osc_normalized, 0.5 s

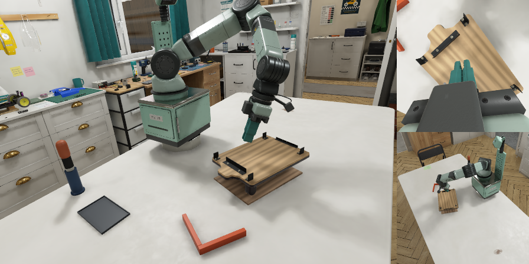R 404 -113 166, -25 -21 -95, -65 76 0, 6. Camera 717 -763 517, -57 71 -41, 80 59 -8

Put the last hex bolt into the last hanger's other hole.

[0.035, -0.111, -0.050, 0.179, -0.287, -0.440, 1.00]
